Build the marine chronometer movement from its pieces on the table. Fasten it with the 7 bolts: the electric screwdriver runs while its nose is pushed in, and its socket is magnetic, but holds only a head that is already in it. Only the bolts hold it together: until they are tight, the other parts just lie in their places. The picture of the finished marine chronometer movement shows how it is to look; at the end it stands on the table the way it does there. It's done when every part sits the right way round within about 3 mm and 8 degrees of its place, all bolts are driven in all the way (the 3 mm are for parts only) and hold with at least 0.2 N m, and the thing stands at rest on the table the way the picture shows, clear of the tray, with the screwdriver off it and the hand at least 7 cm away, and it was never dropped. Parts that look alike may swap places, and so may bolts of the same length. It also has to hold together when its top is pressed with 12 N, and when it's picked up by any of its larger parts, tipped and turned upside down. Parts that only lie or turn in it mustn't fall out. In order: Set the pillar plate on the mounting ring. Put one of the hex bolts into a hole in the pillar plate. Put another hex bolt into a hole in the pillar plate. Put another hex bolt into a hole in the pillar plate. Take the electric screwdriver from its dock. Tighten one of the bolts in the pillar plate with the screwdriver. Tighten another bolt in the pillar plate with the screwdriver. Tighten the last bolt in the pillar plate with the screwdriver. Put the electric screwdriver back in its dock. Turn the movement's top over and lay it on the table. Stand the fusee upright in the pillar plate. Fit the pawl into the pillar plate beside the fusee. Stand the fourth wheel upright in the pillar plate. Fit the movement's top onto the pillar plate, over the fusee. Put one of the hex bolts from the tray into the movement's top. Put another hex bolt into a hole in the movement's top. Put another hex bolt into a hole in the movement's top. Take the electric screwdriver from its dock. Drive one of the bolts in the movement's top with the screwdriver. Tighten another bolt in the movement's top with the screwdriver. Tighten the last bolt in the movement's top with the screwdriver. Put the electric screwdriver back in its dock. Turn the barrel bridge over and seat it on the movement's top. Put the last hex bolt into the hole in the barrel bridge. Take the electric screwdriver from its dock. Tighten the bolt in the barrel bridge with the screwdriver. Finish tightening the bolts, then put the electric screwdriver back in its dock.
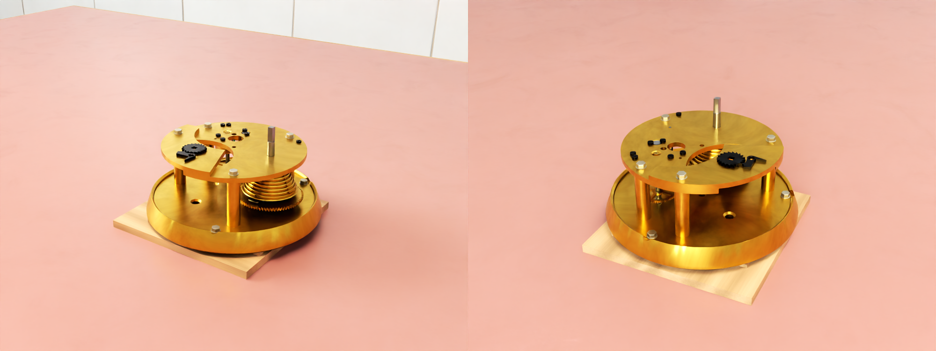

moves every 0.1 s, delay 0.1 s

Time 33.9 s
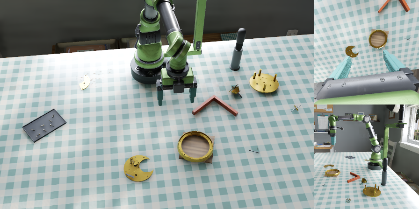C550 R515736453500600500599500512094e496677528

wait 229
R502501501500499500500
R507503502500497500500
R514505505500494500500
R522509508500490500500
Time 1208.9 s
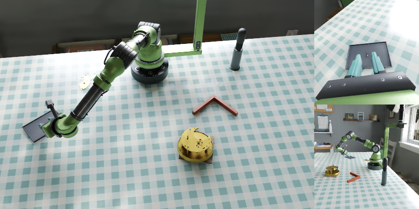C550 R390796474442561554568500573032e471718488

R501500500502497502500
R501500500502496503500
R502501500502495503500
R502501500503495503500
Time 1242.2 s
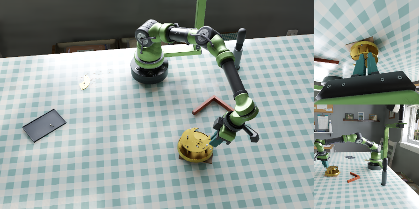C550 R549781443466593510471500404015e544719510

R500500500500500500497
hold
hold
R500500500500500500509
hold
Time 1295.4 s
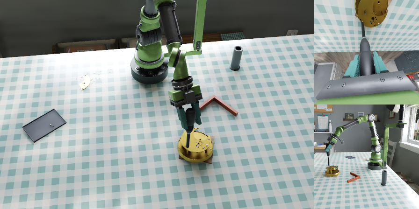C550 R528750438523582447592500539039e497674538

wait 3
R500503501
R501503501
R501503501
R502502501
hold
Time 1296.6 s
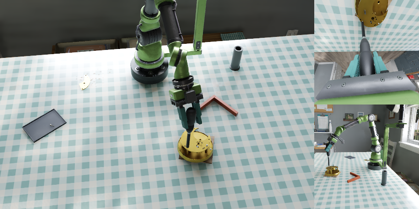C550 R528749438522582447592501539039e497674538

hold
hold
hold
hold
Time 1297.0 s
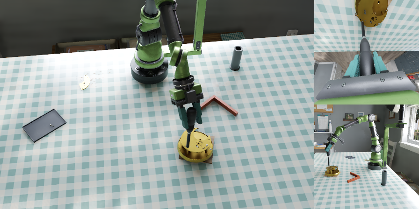C550 R529749438522582447592501539039e497674538

hold
hold
hold
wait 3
R501503501
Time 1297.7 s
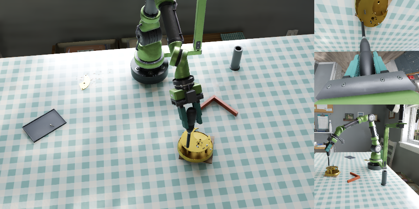C550 R529749438522582447592501539039e497674538

R501504501
R501505502
hold
R502505501
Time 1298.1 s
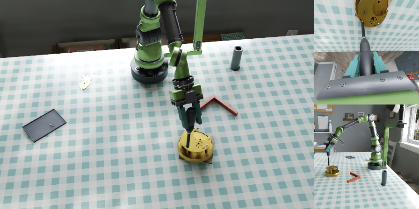C550 R528750438522582447592501539039e497674538

hold
hold
R501505501
hold
hold
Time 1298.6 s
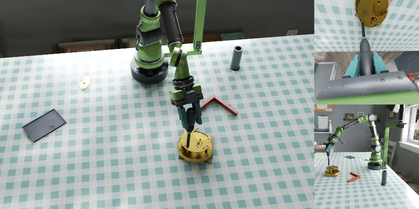C550 R528750438522582447592501539039e497674538

hold
hold
R502505500
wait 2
R501504501
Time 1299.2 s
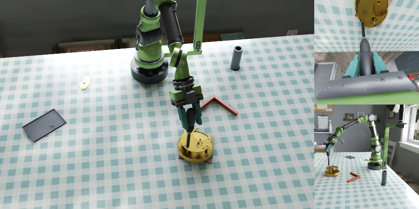C550 R528750438522582447592501539039e497674538

hold
hold
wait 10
R502503501
R502502501
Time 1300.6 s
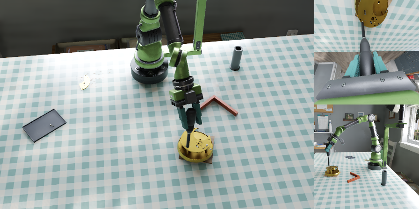C550 R528750438522582447592501539039e497674538

R501501501
R501501501
hold
hold
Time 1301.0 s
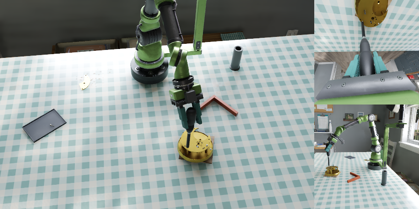C550 R528750438522582447592501539039e497674538

hold
hold
hold
hold
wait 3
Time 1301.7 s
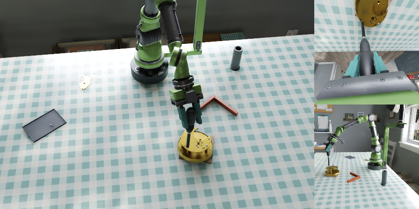C550 R528750438522582447592501539039e497674538

R502502501
hold
R503503502
hold
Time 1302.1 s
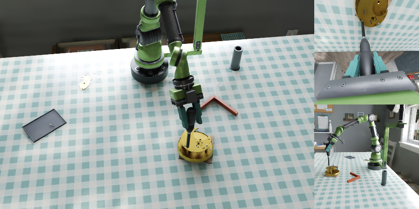C550 R529749438522582447592501539039e497674538

R503503502
R503503502
R503504502
hold
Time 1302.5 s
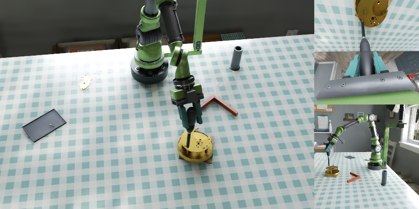C550 R529750438521582447592502539039e497674539

hold
hold
hold
hold
hold
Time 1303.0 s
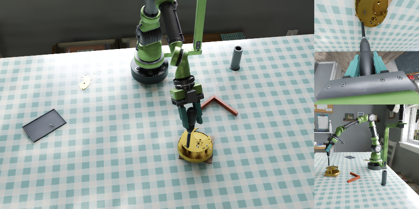C550 R529750438521582447592502539039e497674539

hold
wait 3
R502504502
hold
R502504501
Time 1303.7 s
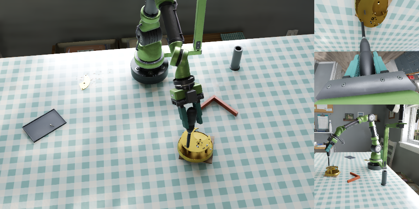C550 R529750438522582447592502539039e497674539

hold
R502505501
hold
R502505501
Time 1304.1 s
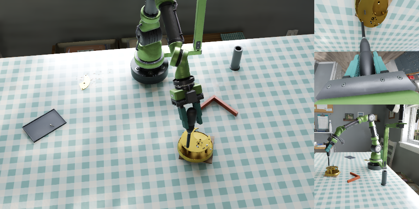C550 R529750438522582447592501539039e497674538

hold
hold
R502505502
hold
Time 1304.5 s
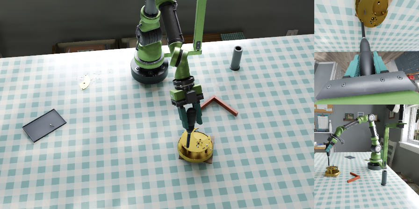C550 R529750438522582447592501539039e497674538

R502505501
hold
hold
hold
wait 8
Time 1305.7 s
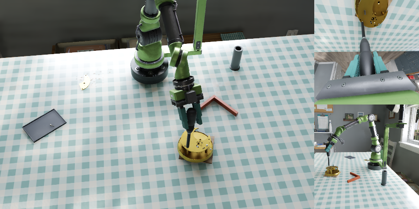C550 R529750438522582447592501539039e497674538

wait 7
R502504501
R502502502
R502501502
R502501502
hold
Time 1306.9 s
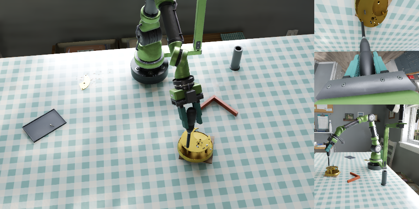C550 R529750438522582447592501539039e497674539

hold
hold
hold
hold
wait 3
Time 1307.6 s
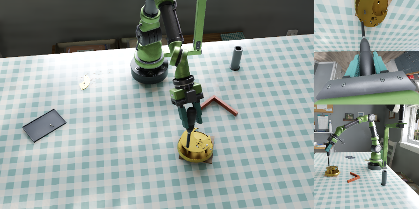C550 R529749438522582447592501539039e497674539

R502503501
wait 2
R503503502
hold
R503503502
R503504502
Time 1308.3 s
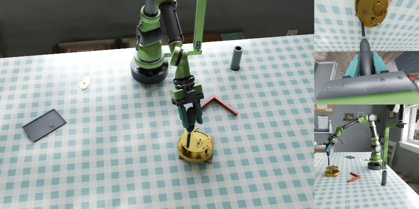C550 R529750438522582447592502539039e497674539

hold
hold
hold
hold
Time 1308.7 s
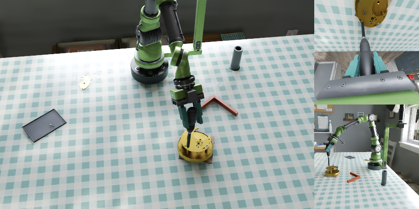C550 R529750438522582447592502539039e497674539

hold
hold
hold
hold
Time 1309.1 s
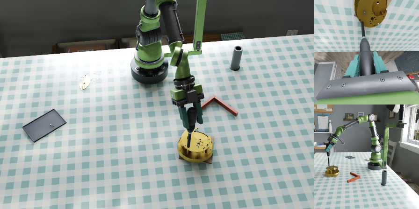C550 R529750438522582447592501539039e497674539

hold
hold
hold
hold
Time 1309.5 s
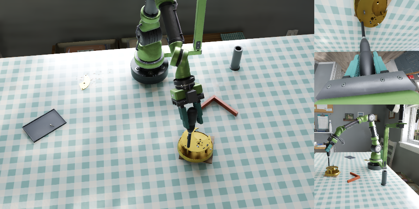C550 R529750438522582447592501539039e497674539

R501504501
hold
hold
hold
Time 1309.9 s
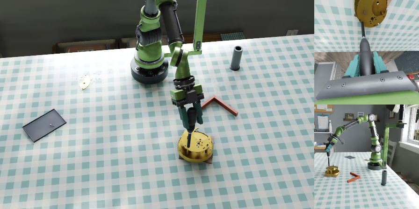C550 R529750438522582447592501539039e497674538

R501504501
hold
hold
R501505501
hold
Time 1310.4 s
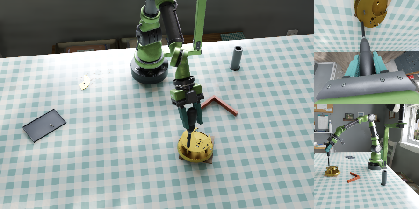C550 R529750438522582447592501539039e497674538

hold
R501504501
hold
R500504501
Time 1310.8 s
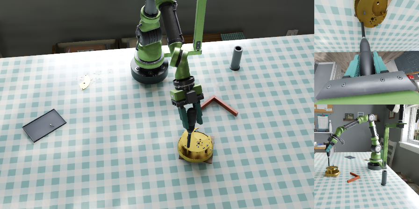C550 R529750438522582447592501539039e497674538

hold
hold
hold
hold
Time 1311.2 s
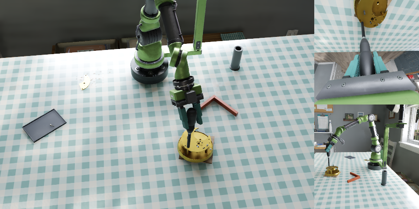C550 R529750438523582447592500540039e497674538

hold
hold
hold
hold
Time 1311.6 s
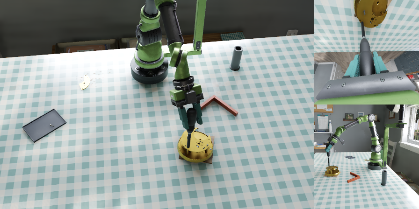C550 R529751438523582447592500540039e497674538

hold
hold
hold
hold
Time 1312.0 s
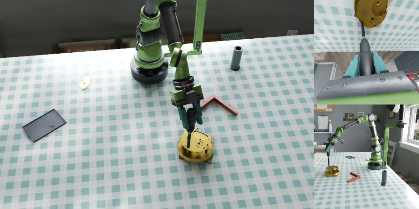C550 R529751438523582447592500540039e497674538

hold
hold
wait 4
R501502500
R501500500
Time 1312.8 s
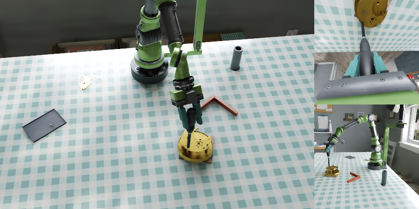C550 R529751438523582447592500540039e497674538

hold
hold
hold
hold
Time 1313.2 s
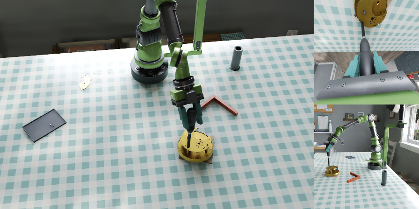C550 R529750438522582447592500539039e497674538

hold
hold
hold
hold
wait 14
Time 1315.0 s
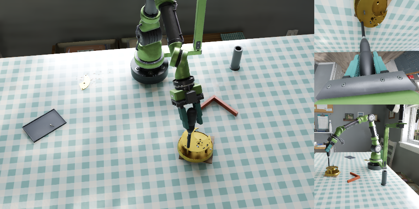C550 R529750438522582447592500539039e497674538

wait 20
R500500501
hold
R500498500
R500496500
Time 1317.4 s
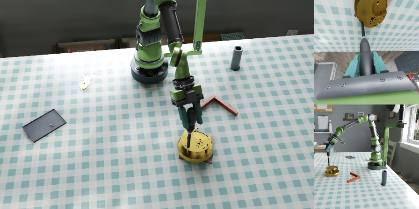C550 R529750438523582447592500539039e497674538

R500494499
R500493499
R501496500
R502498502
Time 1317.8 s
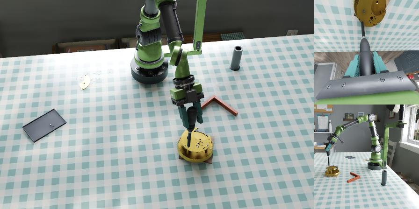C550 R529749438523582448592500539039e497674538

R504499504
R507499507
R510499509
R511499510
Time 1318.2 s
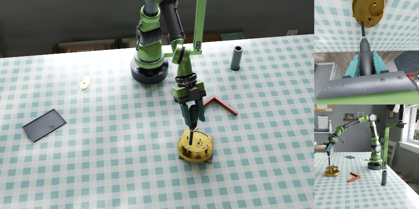C550 R532748441523582447592500539039e497674540

R510500510
R508502508
R506503506
R503504504
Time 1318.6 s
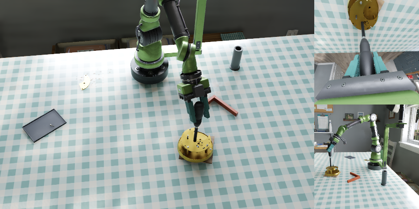C550 R535749444523582448592500539039e497673542

R501504502
R500504500
hold
R500501500
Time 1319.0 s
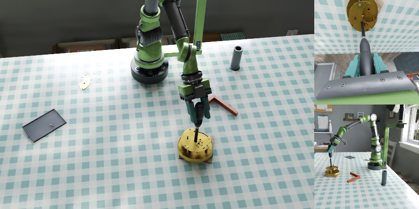C550 R536751444523582448592500539039e497674542

R500501500
hold
R499501500
hold
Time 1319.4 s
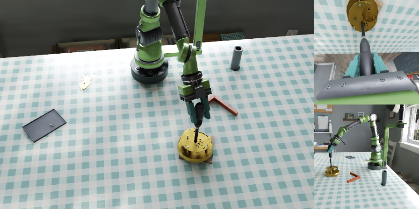C550 R536751444523582448592500540039e497674542

hold
hold
hold
R500501500
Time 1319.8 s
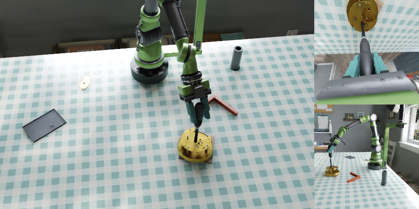C550 R536751444523582447592500540039e497673542

hold
hold
hold
hold
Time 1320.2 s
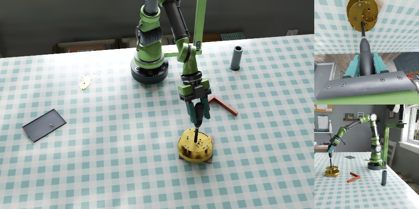C550 R536751444523582447592500539039e497674542

hold
hold
hold
hold
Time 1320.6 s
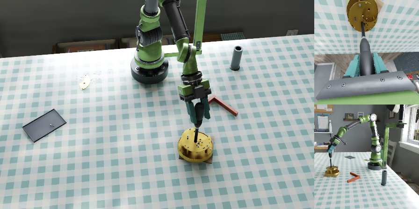C550 R536751444523582447592500539039e497674542

hold
hold
hold
hold
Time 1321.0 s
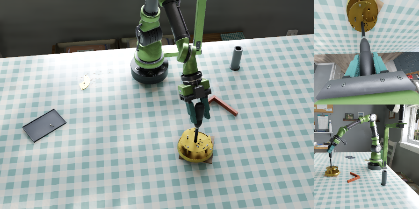C550 R536751444523582447592500539039e497674542

hold
hold
hold
hold
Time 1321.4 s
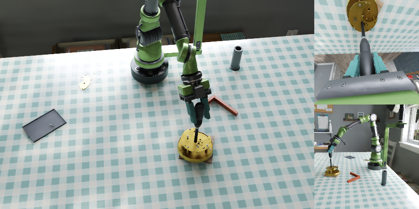C550 R536751444523582447592500539039e497674542

hold
hold
hold
hold
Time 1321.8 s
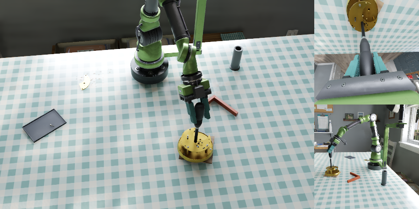C550 R536751444523582447592500539039e497674542

hold
R499501500
hold
hold
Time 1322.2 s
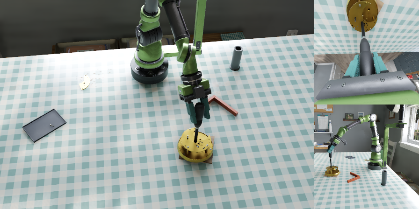C550 R536751444523582447592500539039e497673542

hold
hold
hold
hold
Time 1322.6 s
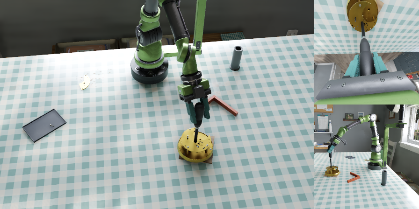C550 R536751445523582447592500539039e497673542

hold
hold
hold
hold
